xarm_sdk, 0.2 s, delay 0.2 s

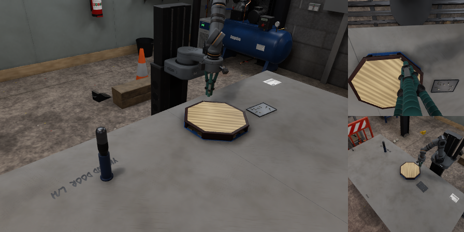R 361 -121 88, -1 0 -100, -64 77 0, 8. Base. Camera 1182 -1118 715, -63 58 -52, 66 75 4
arm.set_servo_cartesian([361.2, -120.9, 87.7, 179.8, -0.3, -140.4])
arm.set_gripper_position(54)
base.move(0.0, 0.0, 0.0)

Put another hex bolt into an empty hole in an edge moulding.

arm.set_servo_cartesian([392.9, -81.2, 85.1, 179.9, 0.0, -96.1])
arm.set_gripper_position(60)
